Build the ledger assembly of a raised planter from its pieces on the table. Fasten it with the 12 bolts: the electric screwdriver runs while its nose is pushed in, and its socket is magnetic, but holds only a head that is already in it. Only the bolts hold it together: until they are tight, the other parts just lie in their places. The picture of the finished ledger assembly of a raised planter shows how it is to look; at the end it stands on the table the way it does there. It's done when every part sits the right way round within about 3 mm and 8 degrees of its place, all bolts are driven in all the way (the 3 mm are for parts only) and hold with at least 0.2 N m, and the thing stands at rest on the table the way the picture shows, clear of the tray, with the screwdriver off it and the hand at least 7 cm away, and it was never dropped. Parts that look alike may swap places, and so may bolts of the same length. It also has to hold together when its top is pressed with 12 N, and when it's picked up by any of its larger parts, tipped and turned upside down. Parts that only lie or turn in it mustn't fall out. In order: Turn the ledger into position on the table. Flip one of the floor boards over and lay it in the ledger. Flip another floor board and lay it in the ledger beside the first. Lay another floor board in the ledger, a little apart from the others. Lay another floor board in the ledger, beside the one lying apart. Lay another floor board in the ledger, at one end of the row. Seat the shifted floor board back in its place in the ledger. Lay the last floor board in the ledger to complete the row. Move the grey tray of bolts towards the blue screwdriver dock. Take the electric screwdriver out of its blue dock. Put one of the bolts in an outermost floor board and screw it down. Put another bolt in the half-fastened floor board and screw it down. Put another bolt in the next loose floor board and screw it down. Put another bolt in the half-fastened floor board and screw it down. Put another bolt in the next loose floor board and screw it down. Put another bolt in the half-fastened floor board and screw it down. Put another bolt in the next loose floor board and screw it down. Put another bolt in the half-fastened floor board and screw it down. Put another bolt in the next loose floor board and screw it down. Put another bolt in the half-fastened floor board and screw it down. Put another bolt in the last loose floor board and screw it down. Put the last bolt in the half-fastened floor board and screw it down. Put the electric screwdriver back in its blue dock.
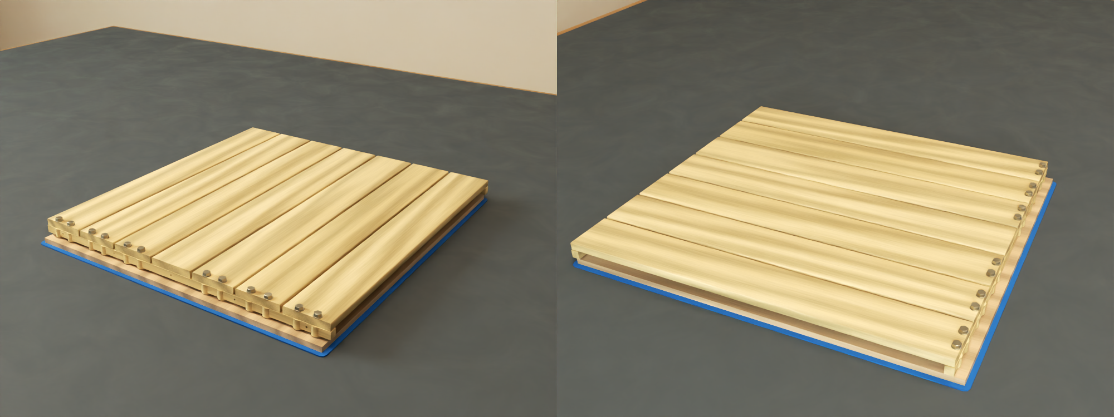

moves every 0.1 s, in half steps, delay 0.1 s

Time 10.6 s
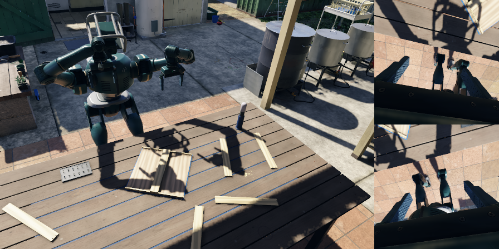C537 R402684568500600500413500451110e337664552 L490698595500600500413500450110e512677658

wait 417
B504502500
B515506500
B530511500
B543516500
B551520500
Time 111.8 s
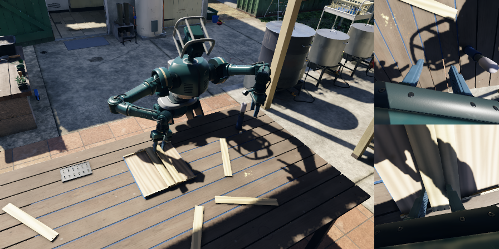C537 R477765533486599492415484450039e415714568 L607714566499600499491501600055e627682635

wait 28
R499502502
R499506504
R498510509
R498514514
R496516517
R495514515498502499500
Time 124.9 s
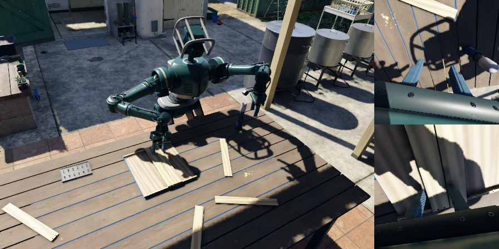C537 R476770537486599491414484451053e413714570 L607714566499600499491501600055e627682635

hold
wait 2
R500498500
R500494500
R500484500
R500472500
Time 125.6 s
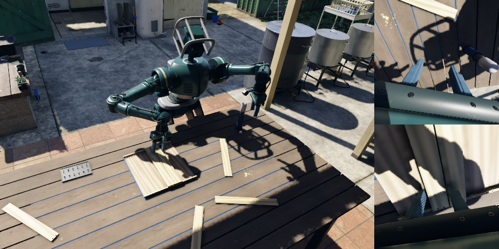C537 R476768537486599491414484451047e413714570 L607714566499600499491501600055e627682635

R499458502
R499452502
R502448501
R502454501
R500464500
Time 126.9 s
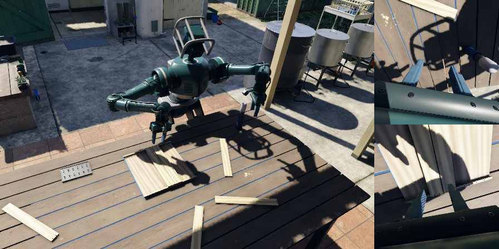C537 R476754537486599491414484451047e414712569 L607714566499600499491501600055e627682635

B500493500
B500490500
B500488500
B500485500
B500482500
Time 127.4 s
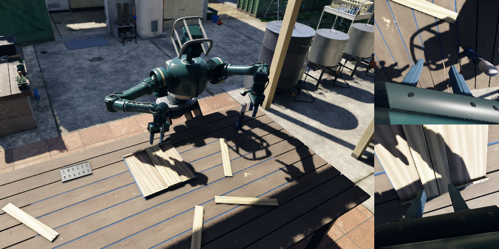C537 R472754535486599491414484451047e409712566 L604714564499600499491501600055e623682633

B500479500
B500477500
B500475500
B500473500
B500470500
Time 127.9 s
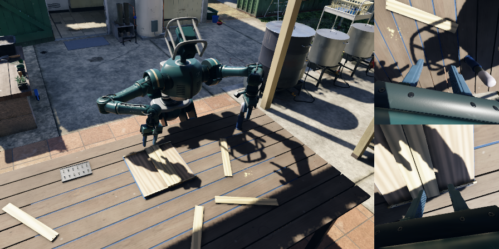C537 R463754530486599491414484451047e401712562 L595714559499600499491501600055e615682628

B500468500
B500466500
B499465500
B499463500
B500463499
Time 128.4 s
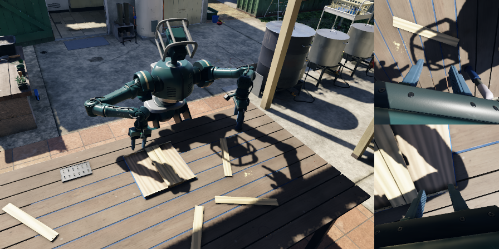C537 R448754522486599491414484451047e386712553 L580715550499600499491501600055e600682620

B500461499
B500460500
B500459500
B500458500
B500458500
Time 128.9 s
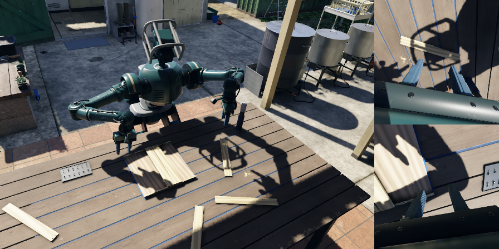C537 R428754511486599491414484451047e364712542 L560714539499600499492501600055e578682608

B500459500
B500459500
B500459500
B500458500
B499459500
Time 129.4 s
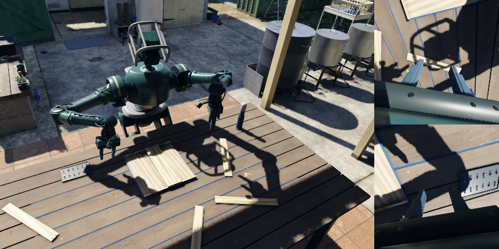C537 R410754500486599491414484451047e345712531 L541714529499600499491501600055e559682597

B499461500
B500462500
B500463499
B500464499
R500500500 B500466500
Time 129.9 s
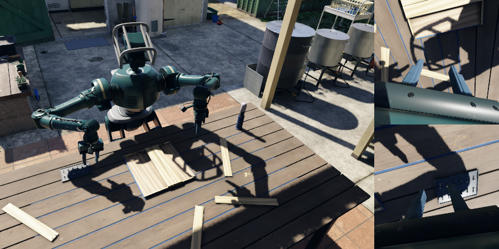C537 R392754490486599491414484452047e328712522 L523715519499600499492501600055e542682587

B500467500
B500469500
B500471500
B500474500
B500476500
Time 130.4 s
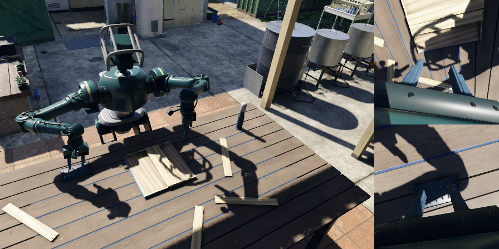C537 R379754483486599491414484452047e317712515 L510714511500600499492501600055e531682581

B500479500
B500482500
B500484500
B500486500
B500489500
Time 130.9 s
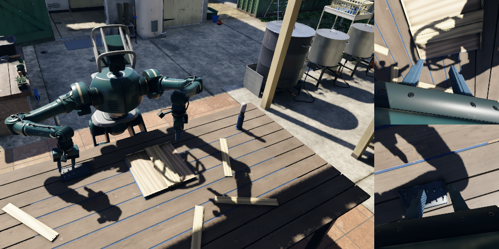C537 R369754478486599491414484452047e307712510 L501714506500600499492501600055e521682576

B500492500
B500495500
hold
hold
hold
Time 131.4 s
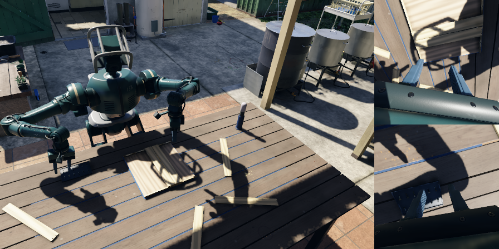C537 R366754476486599491414484452047e304712508 L498714504500600499492501600055e518682574

hold
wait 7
R500500497
R495500488501496498500
R490500475501492498504
R483500456504486498500
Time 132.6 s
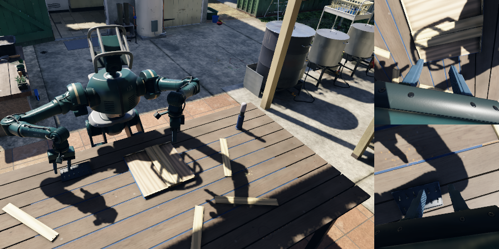C537 R366754474487599492415485450047e304712508 L498714504499600499492501600055e518682574

R477502438505482497504
R469506423505478497500
R464508413505474497504
R464512410505472494500
R465518409505472494504
